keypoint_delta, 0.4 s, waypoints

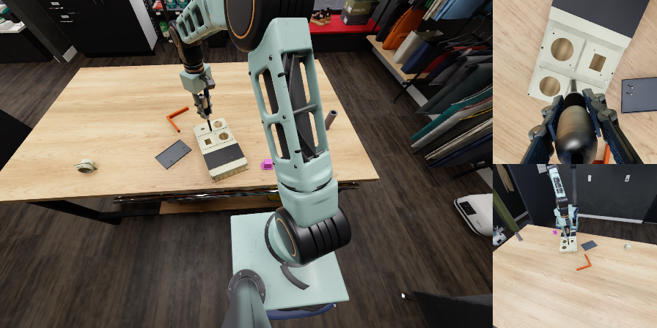R -174 495 546, -1 100 -1, -51 -1 -86, 30. Base. Camera 1427, 0 87 50, 100 0 0

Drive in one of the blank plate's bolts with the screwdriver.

R500505499497499493507500510 B500500500
